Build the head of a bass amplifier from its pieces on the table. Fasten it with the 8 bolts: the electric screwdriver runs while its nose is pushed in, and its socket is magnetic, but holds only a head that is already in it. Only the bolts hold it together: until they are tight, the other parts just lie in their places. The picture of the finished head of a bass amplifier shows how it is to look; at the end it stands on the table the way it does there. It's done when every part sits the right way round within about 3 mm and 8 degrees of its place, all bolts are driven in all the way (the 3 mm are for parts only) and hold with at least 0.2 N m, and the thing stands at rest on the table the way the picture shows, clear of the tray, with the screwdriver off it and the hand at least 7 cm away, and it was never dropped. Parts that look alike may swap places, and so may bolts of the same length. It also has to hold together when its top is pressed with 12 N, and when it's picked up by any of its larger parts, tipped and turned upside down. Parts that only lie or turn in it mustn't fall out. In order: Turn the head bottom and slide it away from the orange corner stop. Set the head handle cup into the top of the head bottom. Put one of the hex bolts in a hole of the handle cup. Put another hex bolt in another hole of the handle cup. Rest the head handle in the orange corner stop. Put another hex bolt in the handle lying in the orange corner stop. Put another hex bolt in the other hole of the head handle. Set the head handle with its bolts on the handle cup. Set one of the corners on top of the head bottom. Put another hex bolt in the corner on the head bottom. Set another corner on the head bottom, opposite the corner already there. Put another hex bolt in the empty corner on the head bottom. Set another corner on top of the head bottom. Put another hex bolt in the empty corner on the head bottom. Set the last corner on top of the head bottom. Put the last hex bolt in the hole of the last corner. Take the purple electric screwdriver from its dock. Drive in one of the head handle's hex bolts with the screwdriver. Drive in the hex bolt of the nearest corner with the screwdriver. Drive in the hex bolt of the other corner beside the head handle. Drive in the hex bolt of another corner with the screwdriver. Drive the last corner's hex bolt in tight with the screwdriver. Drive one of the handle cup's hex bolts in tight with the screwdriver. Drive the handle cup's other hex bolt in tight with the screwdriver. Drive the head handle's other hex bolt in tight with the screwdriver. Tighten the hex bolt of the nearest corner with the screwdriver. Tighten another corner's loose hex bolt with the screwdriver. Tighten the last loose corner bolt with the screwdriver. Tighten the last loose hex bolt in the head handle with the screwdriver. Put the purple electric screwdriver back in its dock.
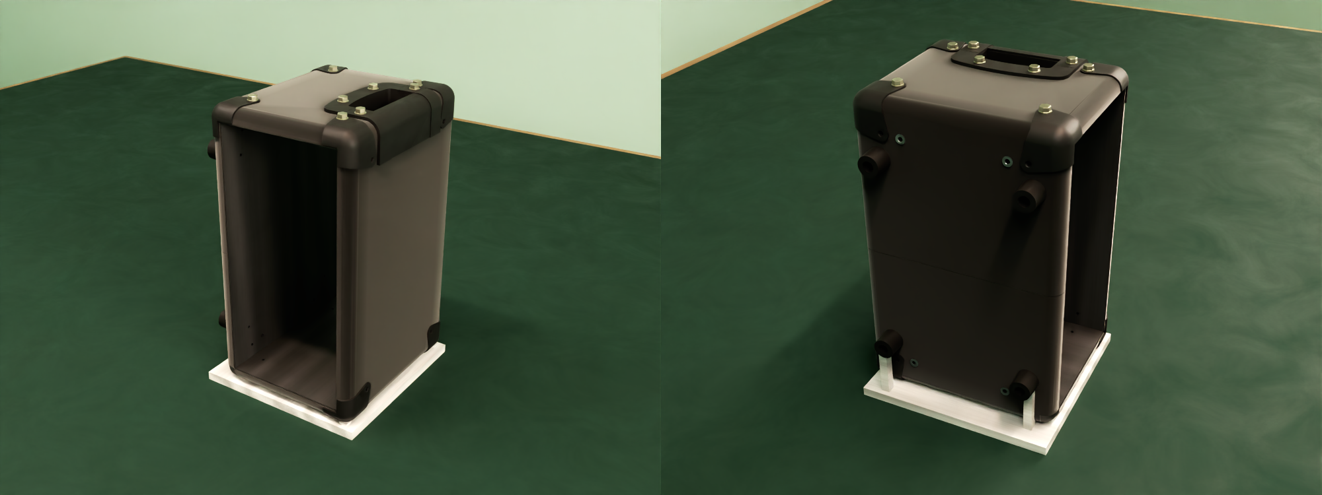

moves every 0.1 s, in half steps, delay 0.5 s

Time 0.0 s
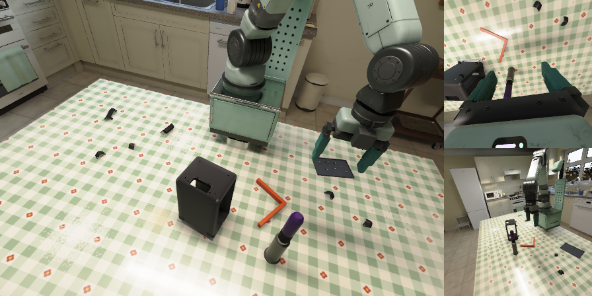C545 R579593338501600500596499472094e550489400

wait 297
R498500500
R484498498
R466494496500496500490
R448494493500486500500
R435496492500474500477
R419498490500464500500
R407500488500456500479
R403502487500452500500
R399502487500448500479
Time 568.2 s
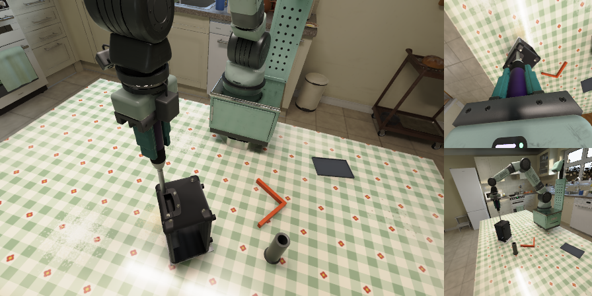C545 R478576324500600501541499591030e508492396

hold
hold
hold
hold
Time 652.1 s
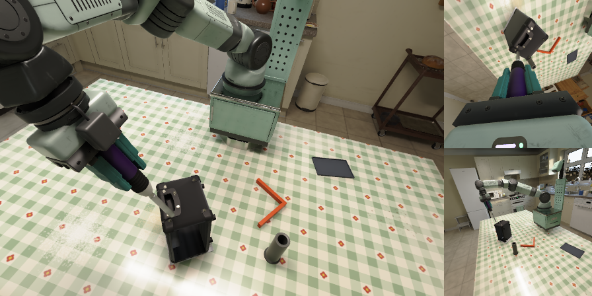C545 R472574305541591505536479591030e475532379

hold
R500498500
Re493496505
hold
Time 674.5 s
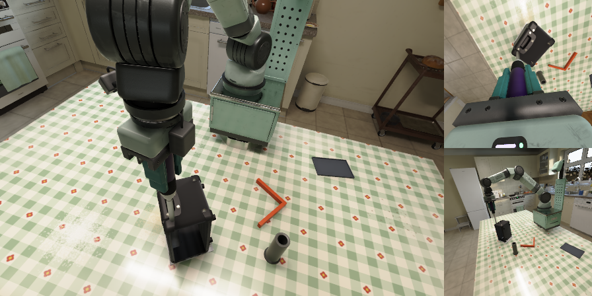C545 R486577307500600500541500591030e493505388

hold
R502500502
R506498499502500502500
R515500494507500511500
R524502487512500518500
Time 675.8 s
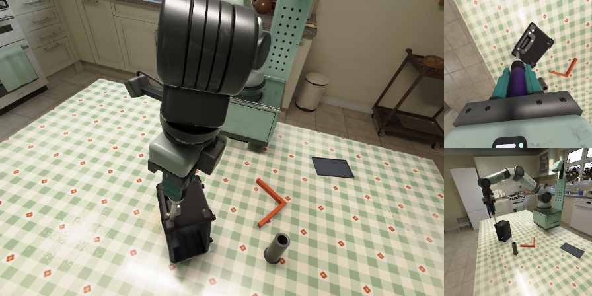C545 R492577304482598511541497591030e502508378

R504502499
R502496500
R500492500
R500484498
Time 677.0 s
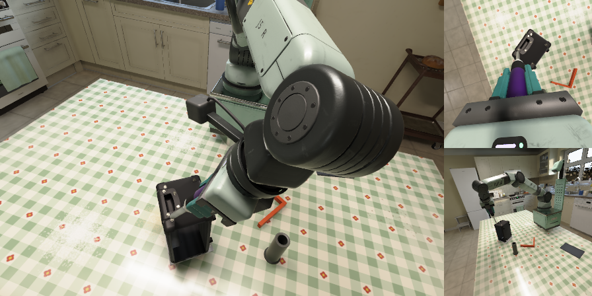C545 R501577299459588525543494590030e518519365

R545502554470494500500e516442581
R537502545476496499500
R526502532484496500500
R516502518492498501500
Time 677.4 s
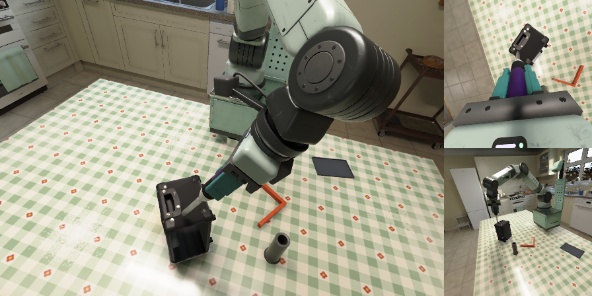C545 R509576307457590508539510591030e518502379

hold
R502500502498500500500
hold
hold
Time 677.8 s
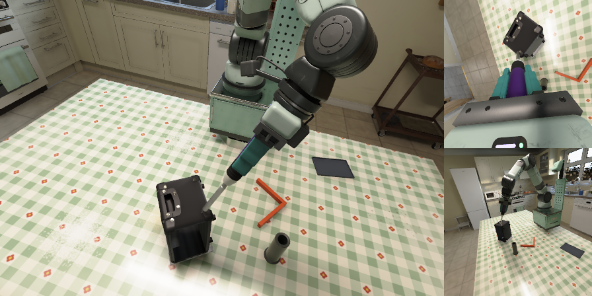C545 R519577318458589484535532588030e522489398

R500498500
hold
hold
hold
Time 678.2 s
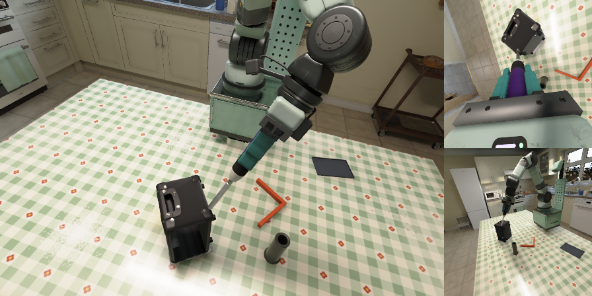C545 R521577320458588480534536587030e523487401

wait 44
R492506501
R484514502
R484514502
R492506501
hold
hold
hold
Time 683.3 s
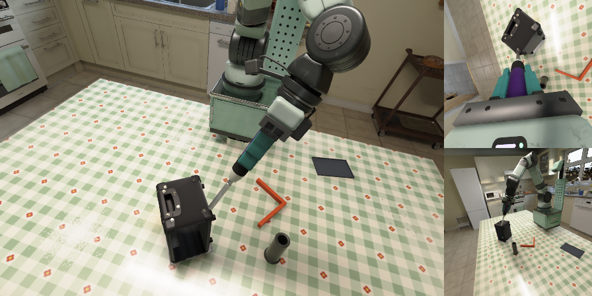C545 R520578320458588480534536587030e523487401

hold
hold
hold
R500500500
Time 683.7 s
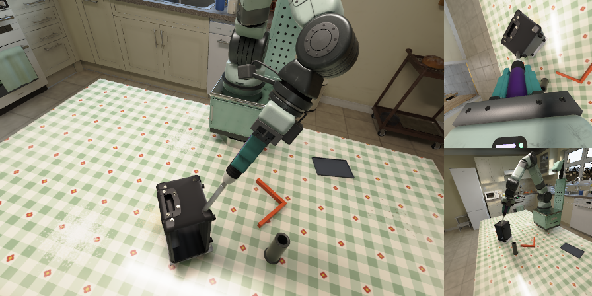C545 R518580321458588480534536587030e522487400

hold
R492496497503500494500
R479488491508500483500
R466484484513500474500
R462484481514500472500
R460488481514500472500
R460492483514500472500
R460496483512500471500
R460498481514500472500
R468500486511500477500
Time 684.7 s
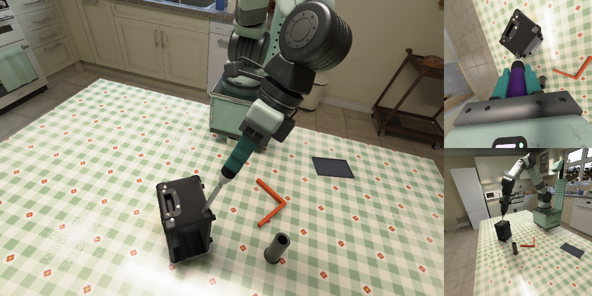C545 R514578319468594485537527589030e518488400

R483502494505500489500
hold
R500502500
hold
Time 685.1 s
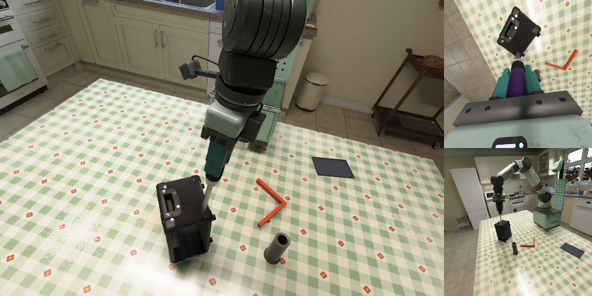C545 R506576315489599495541509591030e506493396

Re518494498
hold
hold
R498504500
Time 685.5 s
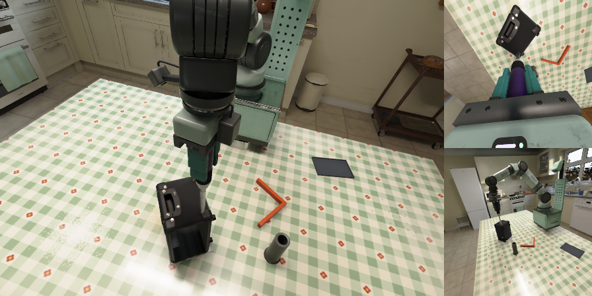C545 R501576313501600500542499591030e500497392

R498506500
R498508502
hold
R498506500
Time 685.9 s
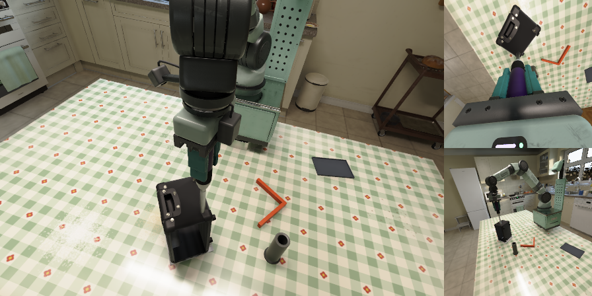C545 R501576313501600500542500591030e503497392

hold
R500508500
hold
hold
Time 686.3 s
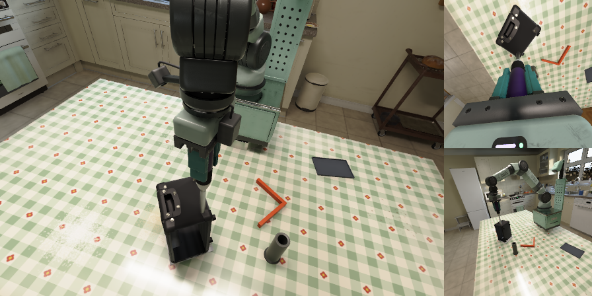C545 R501576313501600500542500591030e502497392

hold
hold
hold
hold
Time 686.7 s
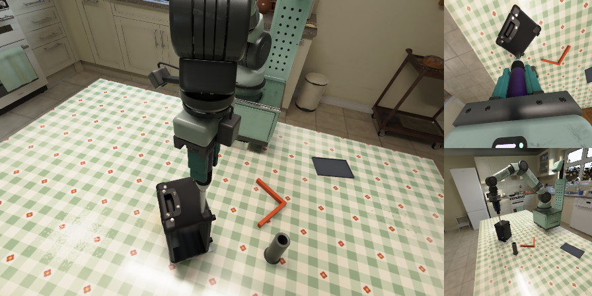C545 R501576313501600500542499591030e502497392

hold
Re512498498
R498506502
hold
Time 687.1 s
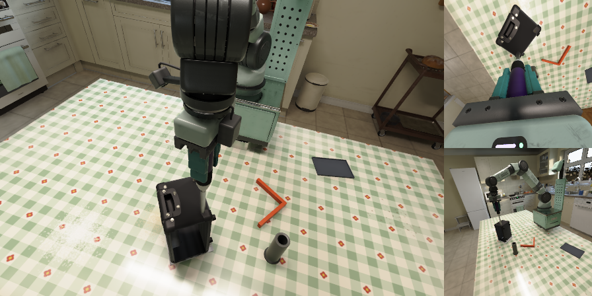C545 R501576313501600500542500591030e502497392

hold
hold
hold
hold
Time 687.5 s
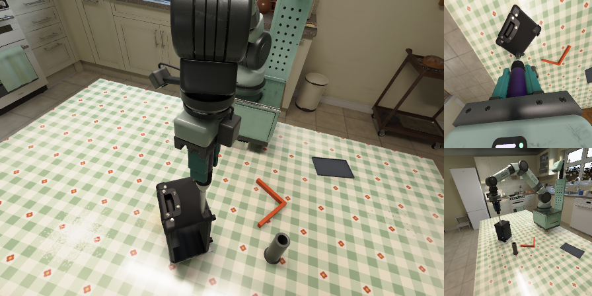C545 R501577313501600500542500591030e503497392

hold
hold
hold
hold
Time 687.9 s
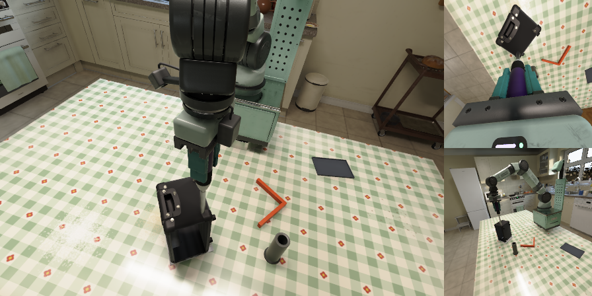C545 R501577313501600500542500591030e504496392

hold
hold
hold
hold
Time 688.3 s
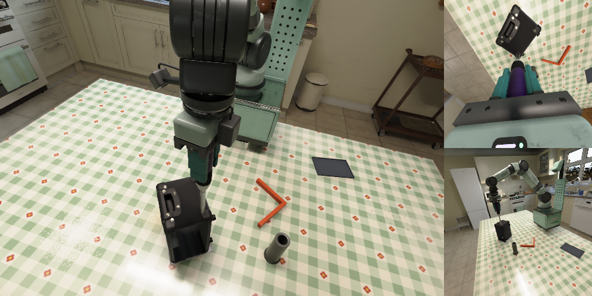C545 R501577313501600500541500591030e504496392

hold
hold
hold
hold
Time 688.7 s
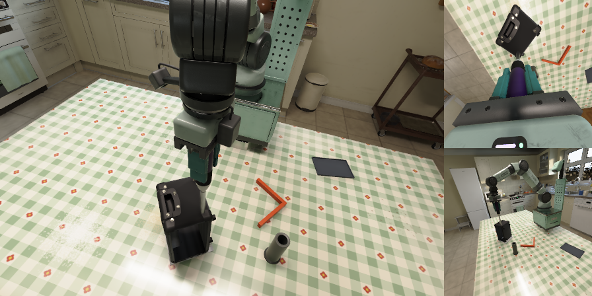C545 R501577313501600500542500591030e504496392

hold
hold
hold
hold
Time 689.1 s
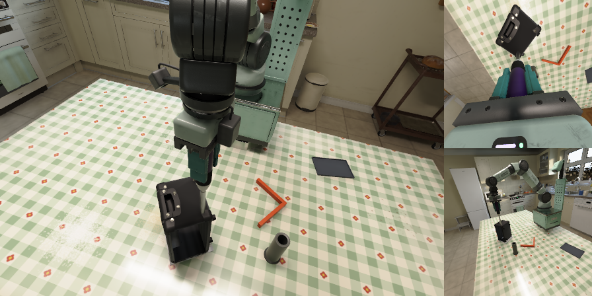C545 R501577313501600500542500591030e504496392

hold
hold
hold
hold
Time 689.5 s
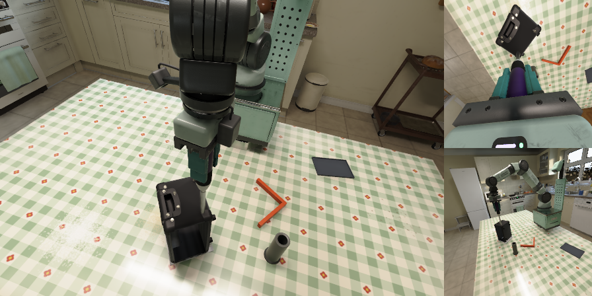C545 R501577313501600500542500591030e504496392

hold
hold
hold
hold
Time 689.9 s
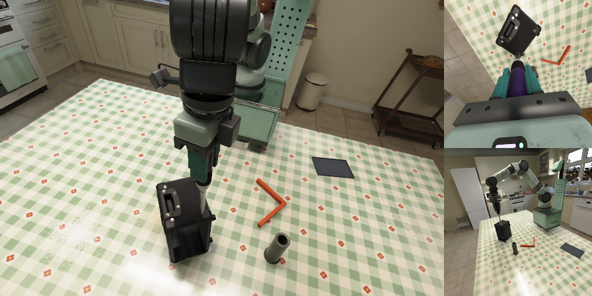C545 R501577313501600500542500591030e504496392

hold
hold
hold
hold
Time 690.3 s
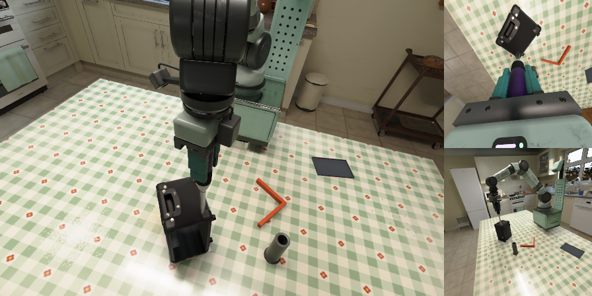C545 R501577313501600500542500591030e504496392

hold
hold
hold
hold
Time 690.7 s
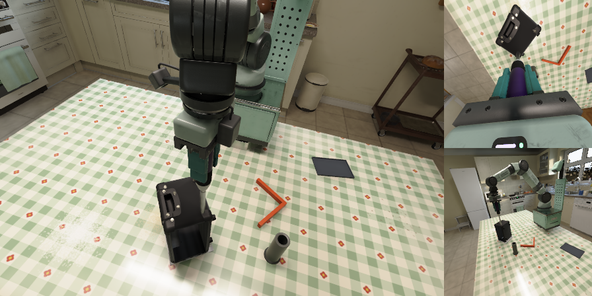C545 R501577313501600500542500591030e504496392

hold
hold
hold
hold
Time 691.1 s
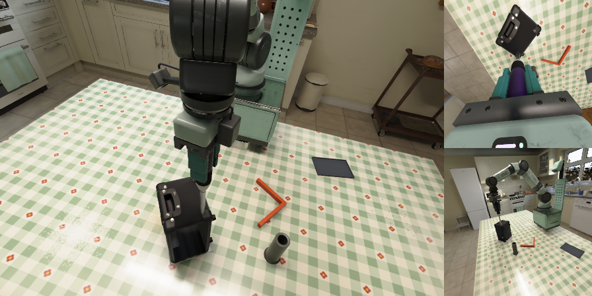C545 R501577313501600500542500591030e504496392

hold
hold
hold
hold
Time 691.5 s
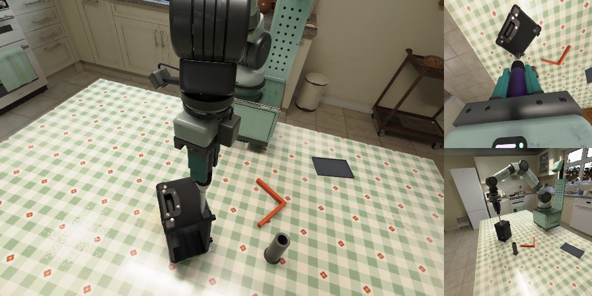C545 R501577313501600500542500591030e504496392

hold
hold
hold
hold
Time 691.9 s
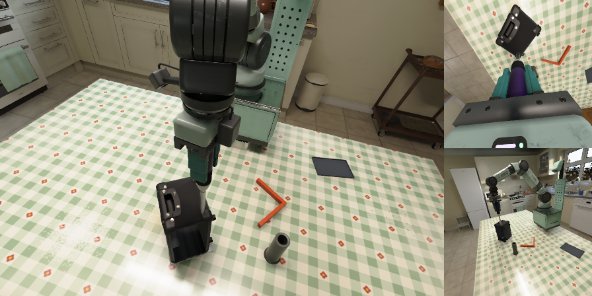C545 R501577313501600500542500591030e504496392

hold
hold
hold
hold
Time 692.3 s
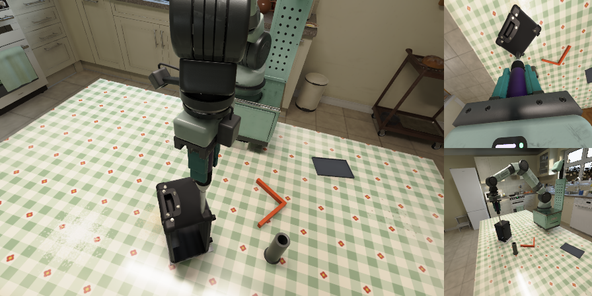C545 R501577313501600500542500591030e504496392

hold
hold
hold
hold
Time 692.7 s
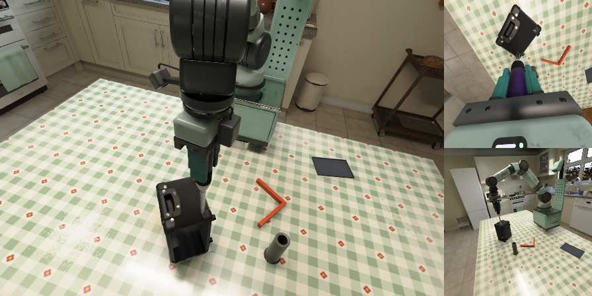C545 R501577313501600500542500591030e504496392

hold
hold
hold
hold
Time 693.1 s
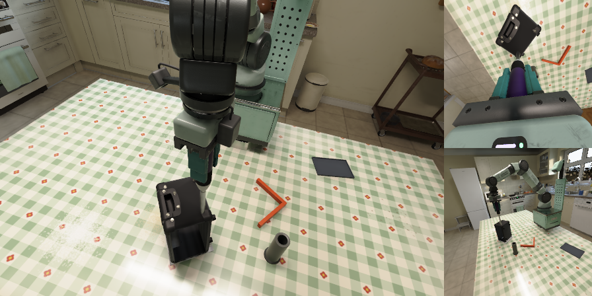C545 R501577313501600500542500591030e504496392

hold
hold
hold
hold
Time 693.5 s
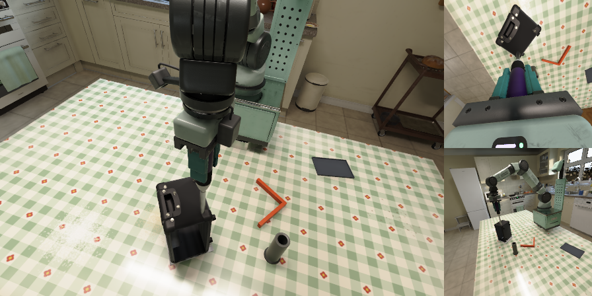C545 R501577313501600500542500591030e504496392

hold
hold
hold
hold
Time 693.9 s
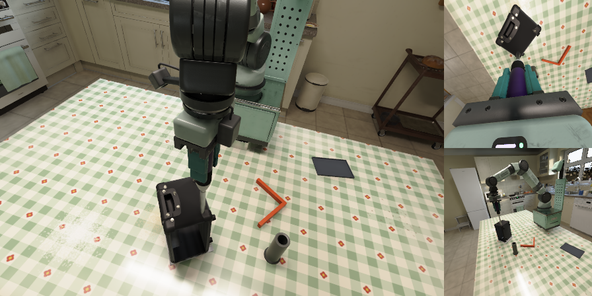C545 R501577313501600500542500591030e504496392

hold
hold
hold
R500502500
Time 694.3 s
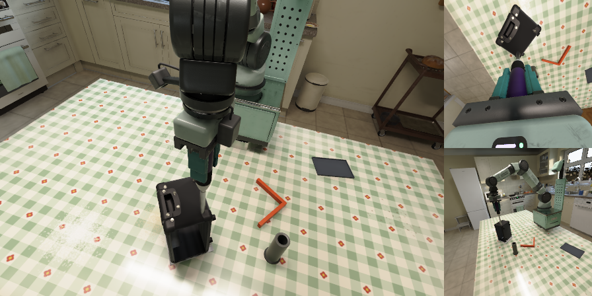C545 R501577313501600500542500591030e504496392

R502498500
R510498501501500508500
R520500501500500516500
R530502500501500524500
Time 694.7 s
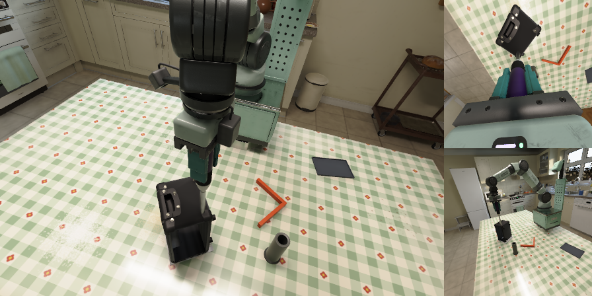C545 R501577313501600500542500591030e504496392

R536502501502500531500
R538506499502500534500
R539510497502500534500
R537512497502500533500
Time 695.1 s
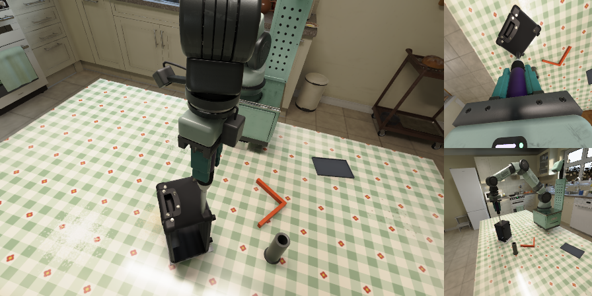C545 R503576313497600500541501591030e505496392

R534516498502500533500
R526514499501500526500
R518512500500500518500
R510506501501500510500
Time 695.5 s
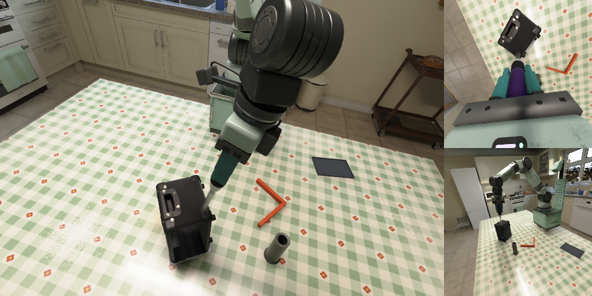C545 R511577313475597500540510591030e515494390

R504500501
R502494500
R502488500
R502482500
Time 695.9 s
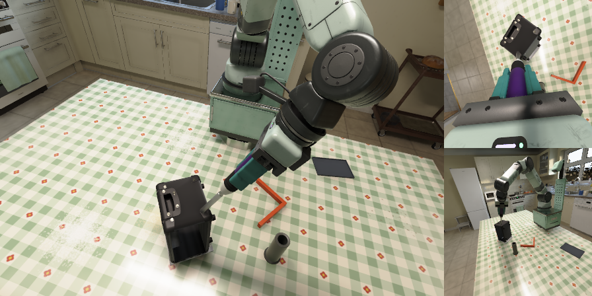C545 R518580312454589501537518591030e525496385

R500478500
R494478513497498496500
R486484532491498491500
R476486557488498486500
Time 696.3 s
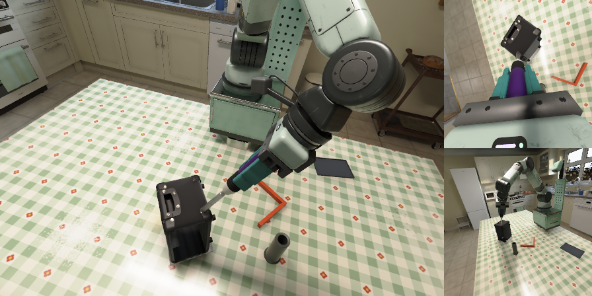C545 R519580313452588502537518591030e527497384

R470488577486496482500
R465490584484496480500
R465492584484496480500
R471494571488496484500
